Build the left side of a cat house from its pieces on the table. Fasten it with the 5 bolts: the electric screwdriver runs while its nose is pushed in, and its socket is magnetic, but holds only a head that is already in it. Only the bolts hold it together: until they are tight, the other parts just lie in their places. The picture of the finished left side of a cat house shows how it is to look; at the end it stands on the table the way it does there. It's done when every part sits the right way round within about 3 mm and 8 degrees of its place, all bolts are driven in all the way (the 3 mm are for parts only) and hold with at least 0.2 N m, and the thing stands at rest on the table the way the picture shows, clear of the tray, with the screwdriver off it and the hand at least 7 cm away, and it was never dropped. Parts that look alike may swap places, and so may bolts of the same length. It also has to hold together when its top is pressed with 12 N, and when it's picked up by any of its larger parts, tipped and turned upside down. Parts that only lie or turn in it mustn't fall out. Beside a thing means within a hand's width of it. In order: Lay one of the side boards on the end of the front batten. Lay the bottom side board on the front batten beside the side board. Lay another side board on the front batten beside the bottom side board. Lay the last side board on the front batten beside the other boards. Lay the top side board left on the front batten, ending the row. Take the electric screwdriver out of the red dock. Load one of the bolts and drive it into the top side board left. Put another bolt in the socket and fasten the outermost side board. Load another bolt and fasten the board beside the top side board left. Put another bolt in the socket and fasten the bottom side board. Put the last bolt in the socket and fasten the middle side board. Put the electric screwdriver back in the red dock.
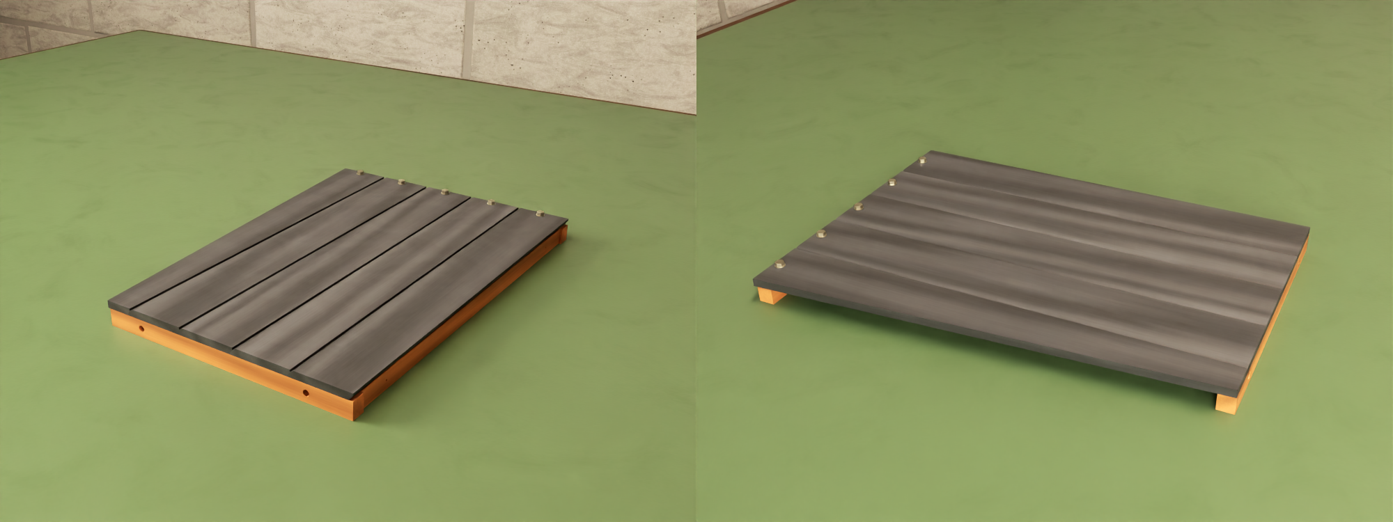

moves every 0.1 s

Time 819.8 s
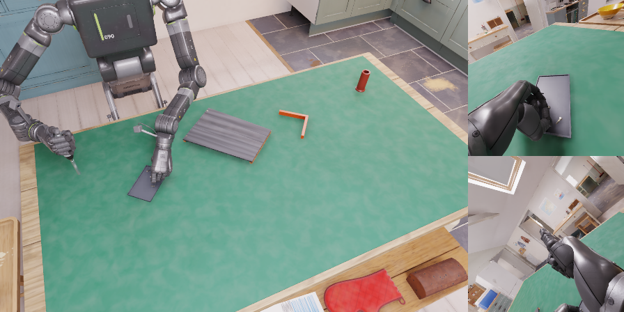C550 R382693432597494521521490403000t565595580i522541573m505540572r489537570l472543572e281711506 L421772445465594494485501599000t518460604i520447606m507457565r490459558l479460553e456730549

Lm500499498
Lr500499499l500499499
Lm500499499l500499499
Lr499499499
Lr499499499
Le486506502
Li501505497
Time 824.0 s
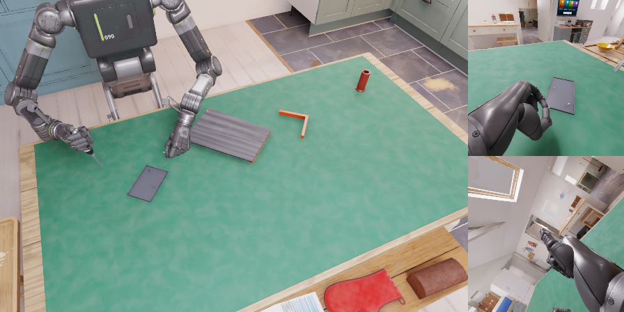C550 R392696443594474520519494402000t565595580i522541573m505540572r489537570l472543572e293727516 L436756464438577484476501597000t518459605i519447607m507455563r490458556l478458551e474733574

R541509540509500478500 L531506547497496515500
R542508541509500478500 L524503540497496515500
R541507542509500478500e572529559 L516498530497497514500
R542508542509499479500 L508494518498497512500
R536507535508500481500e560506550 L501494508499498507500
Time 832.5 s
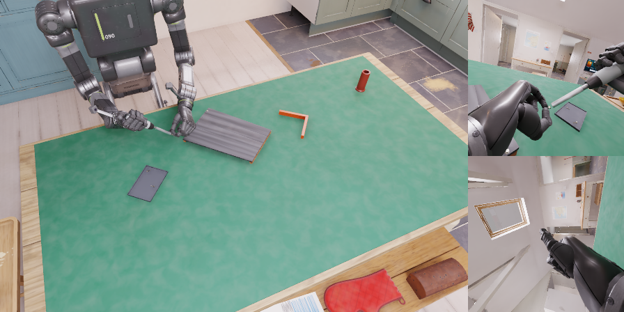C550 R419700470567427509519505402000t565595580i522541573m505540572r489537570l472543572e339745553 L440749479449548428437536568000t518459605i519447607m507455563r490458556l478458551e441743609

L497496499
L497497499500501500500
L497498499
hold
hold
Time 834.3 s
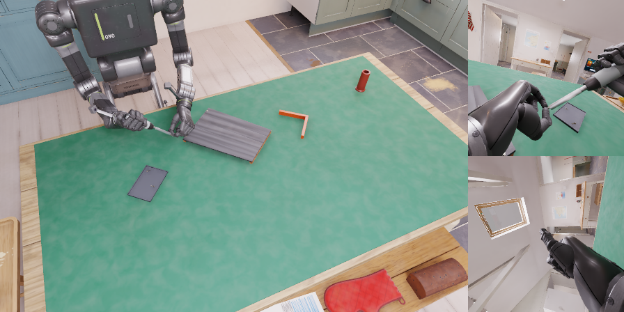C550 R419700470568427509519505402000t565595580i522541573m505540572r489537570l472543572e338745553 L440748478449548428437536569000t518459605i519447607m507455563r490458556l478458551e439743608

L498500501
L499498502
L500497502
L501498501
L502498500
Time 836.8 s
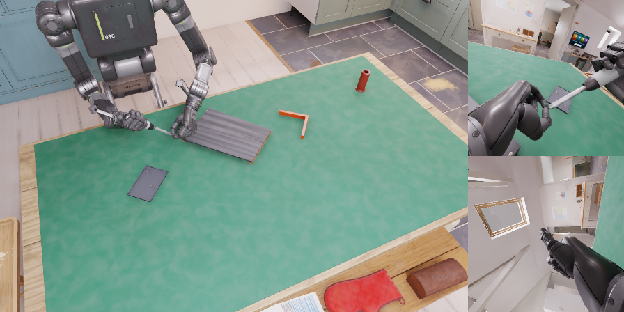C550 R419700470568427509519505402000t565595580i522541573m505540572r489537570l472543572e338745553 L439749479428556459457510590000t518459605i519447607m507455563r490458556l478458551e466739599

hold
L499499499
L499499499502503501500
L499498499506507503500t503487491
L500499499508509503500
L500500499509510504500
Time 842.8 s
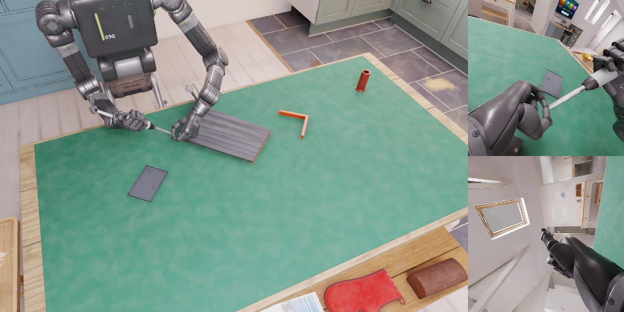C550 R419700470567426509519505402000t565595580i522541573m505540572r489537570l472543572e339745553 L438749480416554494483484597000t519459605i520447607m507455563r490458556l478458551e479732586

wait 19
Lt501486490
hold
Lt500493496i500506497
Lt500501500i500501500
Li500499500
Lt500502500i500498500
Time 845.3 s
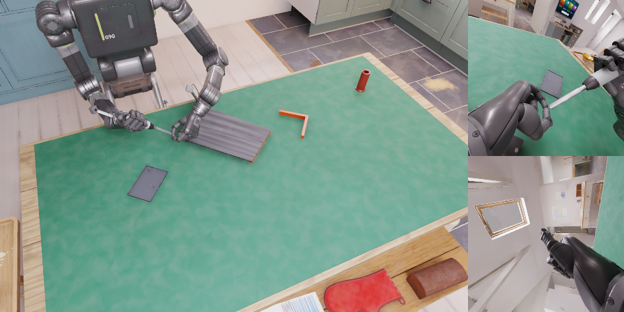C550 R419700470567426509519505402000t565595580i522541573m505540572r489537570l472543572e339745553 L438749480416554494483484597000t519460605i519447607m507455563r490458556l478458551e479732586

Lt500503500i500497500
Lt500503500i500497500
Li500497500
L499499499m500500501
Lt500501500i500498500m500501505r500502503l500500503
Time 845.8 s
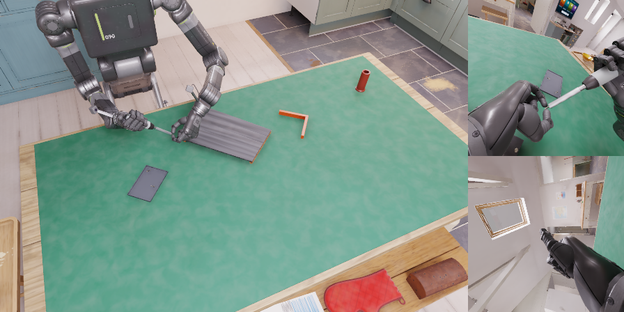C550 R419700470567426509519505402000t565595580i522541573m505540572r489537570l472543572e339745553 L438749480416554494483484597000t519463605i519443607m507455563r490458556l478458551e479732586

Lt499502501i499498501m500501506r500502506l500501504
L500499500m500500506r500501504l501502506
L501500500m500500506r500500502l500501503
L504500501t500502500i500499500m500500505r500500502
L507500502i500499500m500500502l500500502
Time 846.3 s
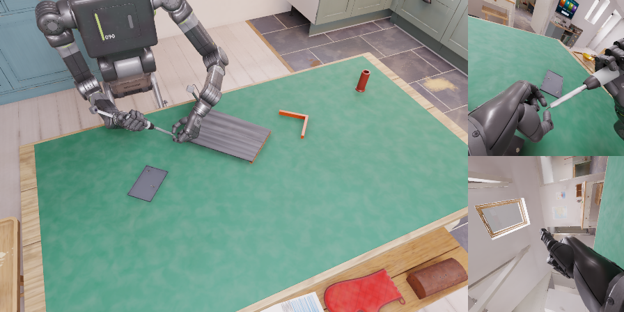C550 R419700470567426509519505402000t565595580i522541573m505540572r489537570l472543572e339745553 L439749481416554494483484597003t518466606i518440608m507456573r490459562l478460557e479732586

R502499503499499501500 L512499503m500500502r500500502
R507498509498497503500e490501492 L517499504r500500502
R516498518495494506500 L524498506r500500502
R524499527492490509500 L527497507r500500502l501501501
R531499535489487511500 L528497510500500499500r500500502
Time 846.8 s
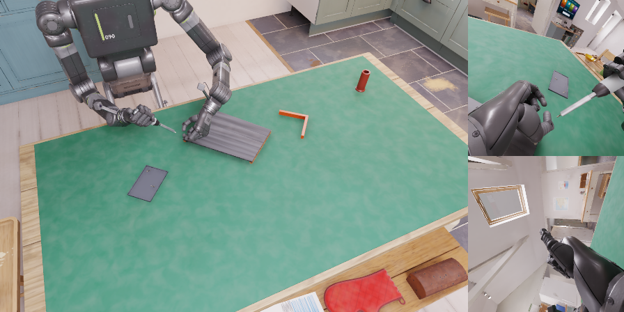C550 R427700479572434522529500404000t565595580i522541573m505540572r489537570l472543572e334745549 L450749483416554494483484597004t518467606i518440608m507456574r490460565l479461559e483729589

R533498540488486512500 L526498514499501496500
R535496542487486512500 L522500521499502492500
R537496542487486513500 L518502528498502489500
R538495541487485513500e494490447 L515503534498503486500
R537495541487485513500 L513505538498503484500
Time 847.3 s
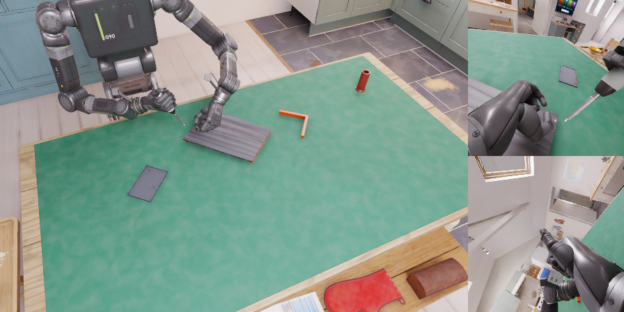C550 R447700502574458552553489416000t565595580i522541573m505540572r489537570l472543572e330743532 L461750496426567495484490598004t518467606i518440608m507456574r490460566l479461559e490724600

R536497538487486513500 L511506537498503484500
R536499538487486514500 L510510536498503483500
R533506534487485515500 L509513532498504484500e502486533
R527513526487486514500 L507515526498504485500
R518519516488488512500 L505515517498503487500
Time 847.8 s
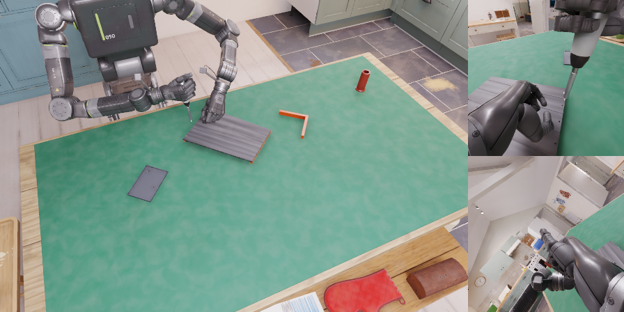C550 R463705520564487575574487434000t565595580i522541572m505540572r489537570l472543572e336730501 L467757512447585495487498599004t518467606i518440608m507456574r490460566l479461559e492716617

R510520508492492508500e510481478 L502512508499502491500
R503518502496496504500 L501507502499501495500
R501511501498499502500 L499503500
R500505501
hold
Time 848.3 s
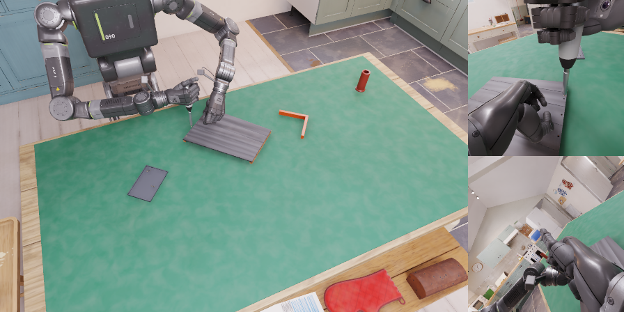C550 R465712522561495579578488439000t565595580i522541572m505540572r489537570l472543572e338726497 L468760514453588494488500599004t518467606i518440608m507456574r490460566l479461559e491715620

hold
R499499499499500500500
hold
hold
hold
hold
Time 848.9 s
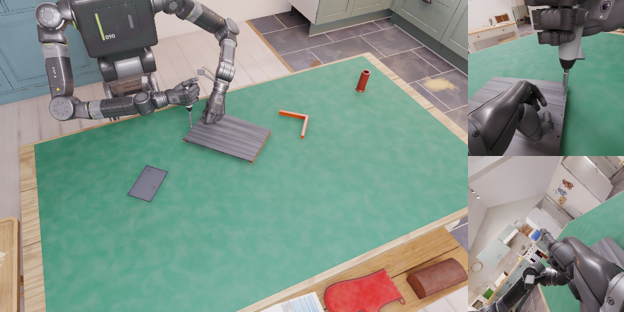C550 R465712522561495579578488439000t565595580i522541572m505540572r489537570l472543572e338727498 L468760514452588494488500599004t518467606i518440608m507456574r490460566l479461559e491715620

hold
hold
hold
hold
hold
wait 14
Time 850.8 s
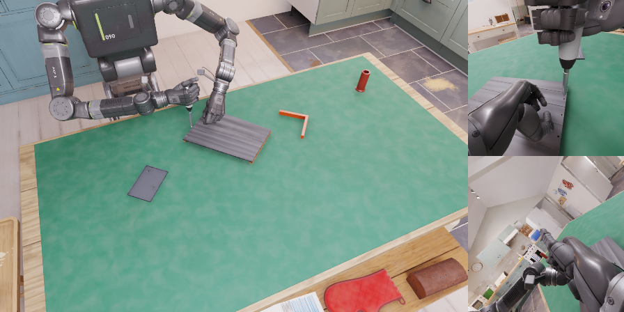C550 R465712522561495579578488439000t565595580i522541572m505540572r489537570l472543572e338727498 L468760514452588494488500599004t518467606i518440608m507456574r490460566l479461559e491715620

hold
hold
hold
hold
hold
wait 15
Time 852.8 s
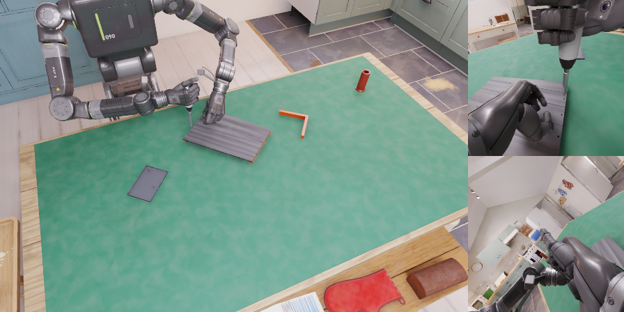C550 R465712522561495579578488439000t565595580i522541572m505540572r489537570l472543572e338727498 L468760514452588494488500599004t518467606i518440608m507456574r490460566l479461559e491715620

hold
hold
hold
hold
hold
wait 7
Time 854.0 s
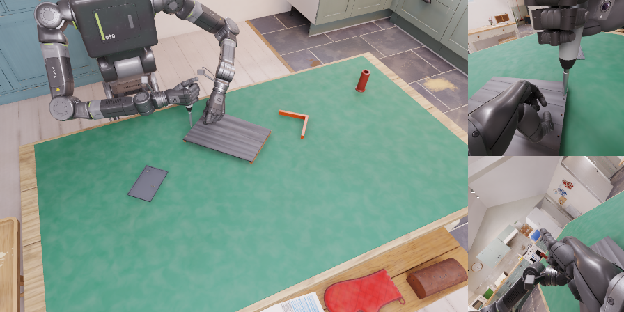C550 R465712522561495579578488439000t565595580i522541572m505540572r489537570l472543572e338727498 L468760514452588494488500599004t518467606i518440608m507456574r490460566l479461559e491715620

hold
hold
hold
hold
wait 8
R499500500
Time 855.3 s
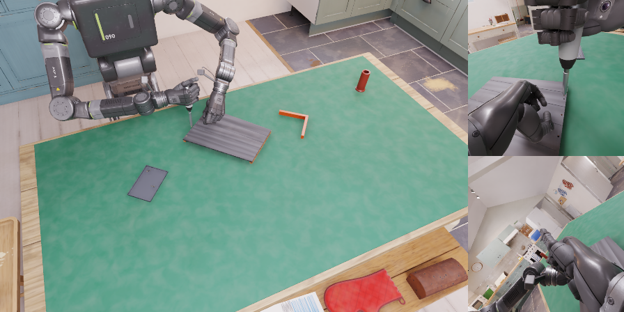C550 R465712522561495579578488439000t565595580i522541572m505540572r489537570l472543572e338727498 L468760514452588494488500599004t518467606i518440608m507456574r490460566l479461559e491715620

R499502501
R500504501
R500505500
R500505499
R500505499
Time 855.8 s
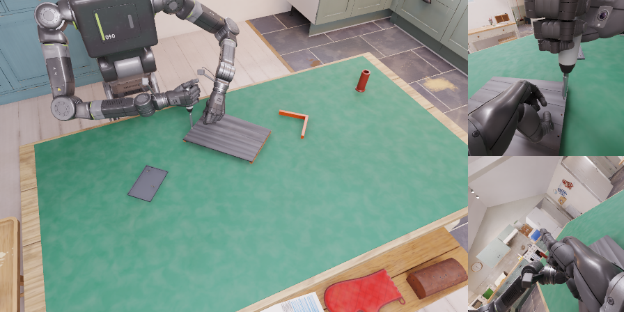C550 R465714522561495579578488439000t565595580i522541572m505540572r489537570l472543572e339728500 L468760514452588494488500599004t518467606i518440608m507456574r490460566l479461559e491715620

R500505499
R499505500
R499503500
hold
hold
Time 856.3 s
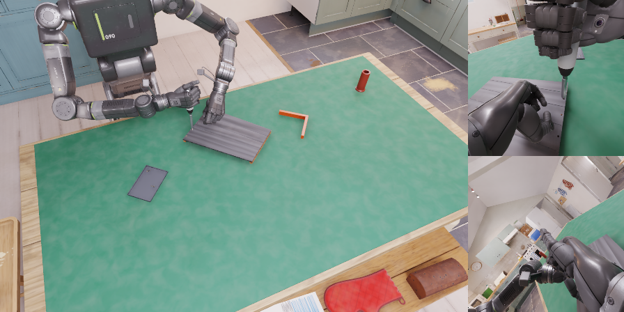C550 R465716522561496579578487439000t565595580i522541572m505540572r489537570l472543572e339729501 L468760514453588494488500599004t518467606i518440608m507456574r490460566l479461559e491715620

hold
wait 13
R498499499
R497497499
hold
R498497499
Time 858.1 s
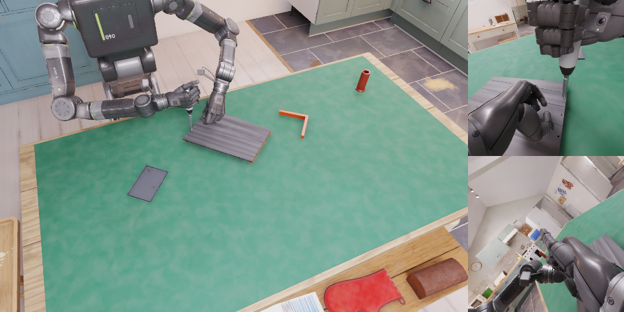C550 R465715522561495579578488439000t565595580i522541572m505540572r489537570l472543572e338729500 L468760514452588494488500599004t518467606i518440608m507456574r490460566l479461559e491715620

R499499499
R499500500
R499502500
R499502500e500500500
R499501499
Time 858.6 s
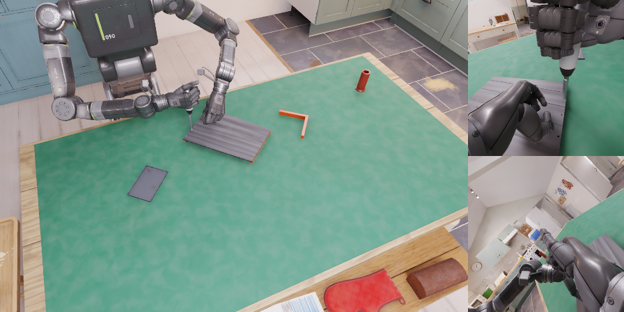C550 R465716522561495579578488439000t565595580i522541572m505540572r489537570l472543572e338730501 L468760514452588494488500599004t518467606i518440608m507456574r490460566l479461559e491715620

hold
hold
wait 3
R499500500i500501498m500501498r500501499
R499502500
R499504501i500501495m500502494r499501495
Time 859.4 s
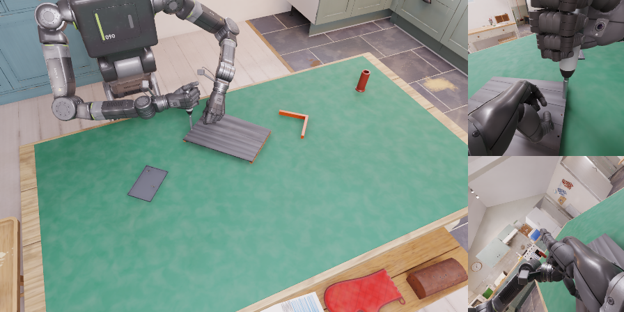C550 R465717522561495579578488439000t565595580i522541573m505540573r489537570l472543572e338730502 L468760514452588494488500599004t518467606i518440608m507456574r490460566l479461559e491715620

R499504502
R500504502
R500506501
R500506500
hold
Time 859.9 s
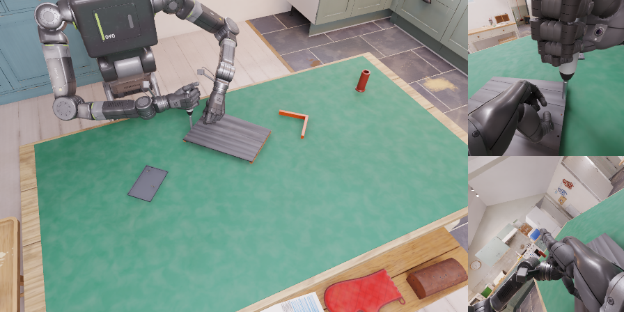C550 R465718523561496579578487439000t565595580i522541572m505539572r488536569l472543572e338730503 L468760514453588494488500599004t518467606i518440608m507456574r490460566l479461559e491715620

hold
hold
hold
hold
R499503500
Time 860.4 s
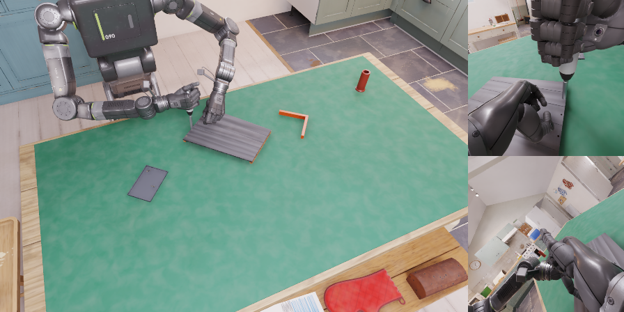C550 R465718523561497579578487439000t565595580i522541572m505539572r488536569l472543572e339730502 L468760514452588494488500599004t518467606i518440608m507456574r490460566l479461559e491715620

hold
hold
R499504499
hold
hold
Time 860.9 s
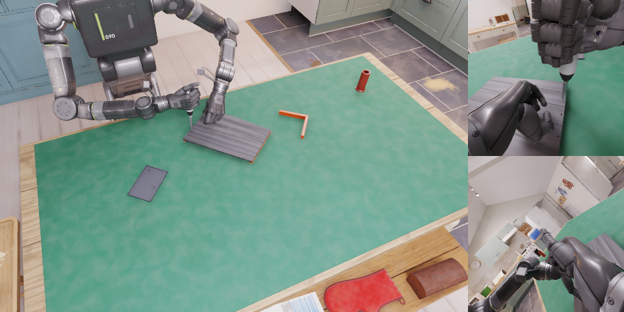C550 R465719523561497579578487439000t565595580i522541572m505539572r488536569l472543572e339730503 L468760514453588494488500599004t518467606i518440608m507456574r490460566l479461559e491715620

R500503499
hold
hold
R499504500
hold
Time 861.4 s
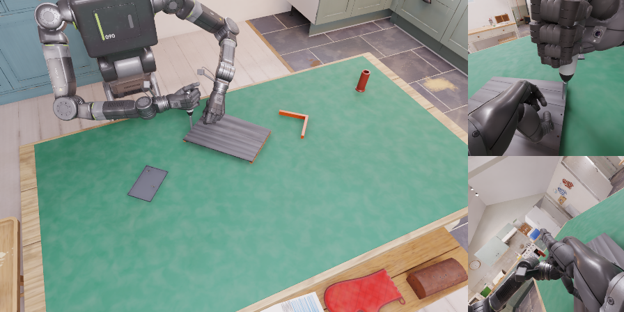C550 R465719523561497579578487439000t565595580i522541572m505539572r488536569l472543572e339730503 L468760514453588494488500599004t518467606i518440608m507456574r490460566l479461559e491715620

R499503499
hold
R499503499
hold
R499504500
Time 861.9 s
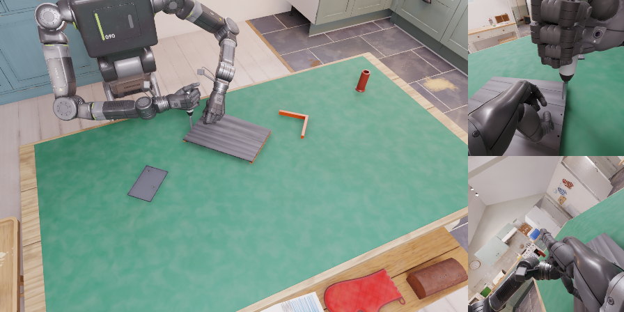C550 R465719523561497579578487439000t565595580i522541572m505539572r488536569l472543572e339730503 L468760514453588494488500599004t518467606i518440608m507456574r490460566l479461559e491715620

hold
hold
hold
R499504500
hold
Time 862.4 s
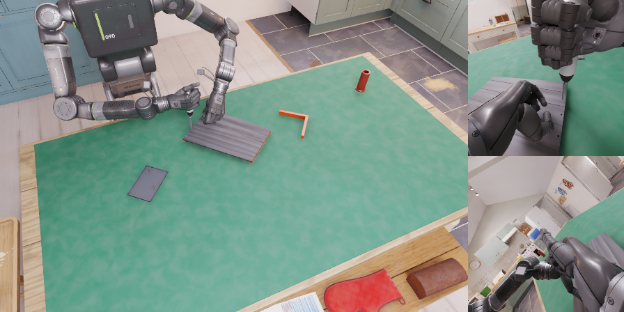C550 R465719523561497579578487439000t565595580i522541572m505539572r488536569l472543572e339731503 L468760514453588494488500599004t518467606i518440608m507456574r490460566l479461559e491715620

R499504501
hold
hold
hold
hold
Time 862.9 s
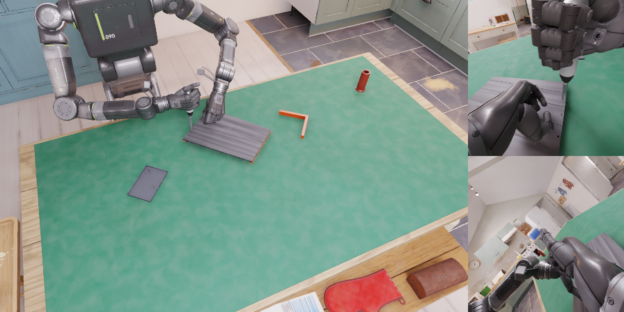C550 R465720523561497579578487439000t565595580i522541572m505539572r488536569l472543572e339731503 L468760514453588494488500599004t518467606i518440608m507456574r490460566l479461559e491715620

hold
hold
Ri500501495m500502494l500500499
Rr500502495
Rr500501495
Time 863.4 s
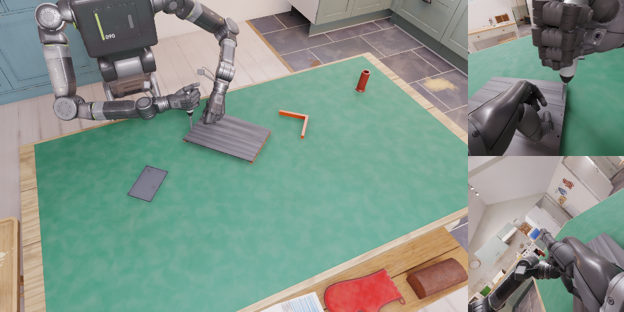C550 R465720523561497579579487440000t565595580i522540572m505539571r488536569l472543572e339731503 L468760514453588494488500599004t518467606i518440608m507456574r490460566l479461559e491715620

hold
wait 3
R498500497
R498498493504500500500
R500498488507500502500
R504498483511500504500e504495494
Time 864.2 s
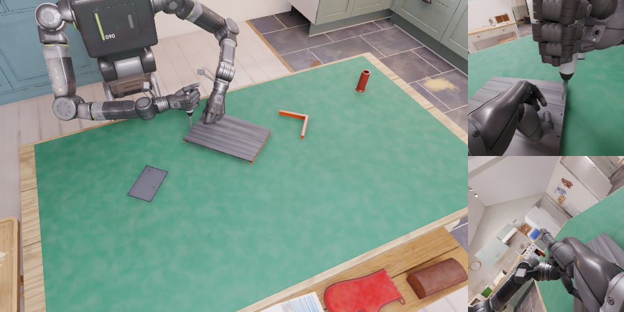C550 R465719521561495579579490439000t565595580i522540572m505539571r489536569l472543572e339730502 L468760514452588494488500599004t518467606i518440608m507456574r490460566l479461559e491715620

R507498477515500505500e507492490
R510499473517500507500
R511501471518500508500
R511502471518501508500
R509504473516501507500
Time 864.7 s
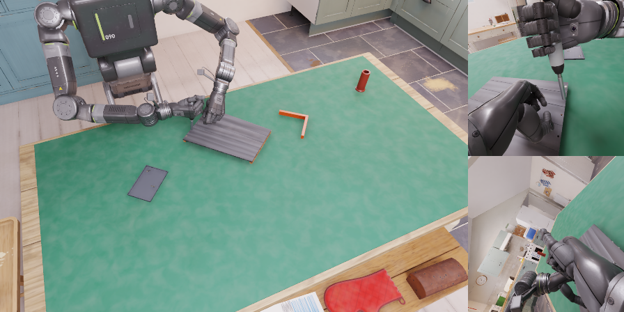C550 R470717508562480576578515440000t565595580i522540572m505539571r489536569l472543572e343725496 L468760514452588494488500599004t518467606i518440608m507456574r490460566l479461559e491715620

R507503479513500505500
R504501488
R501498495
R500494497
R500492497
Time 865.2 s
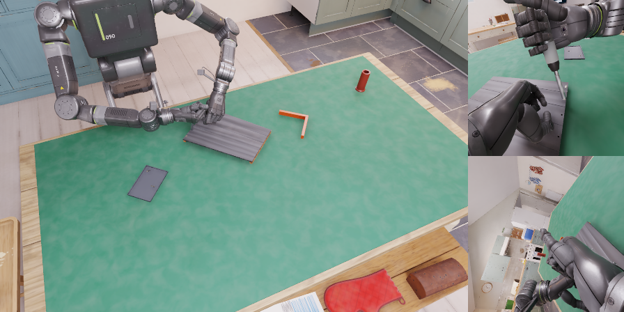C550 R473718502563474573578525442000t565595580i522540572m505539571r489535569l472543572e345723495 L468760514452588494488500599004t518467606i518440608m507456574r490460566l479461559e491715620

R501491497
R501493498
hold
R500497500500500501500
R499498500
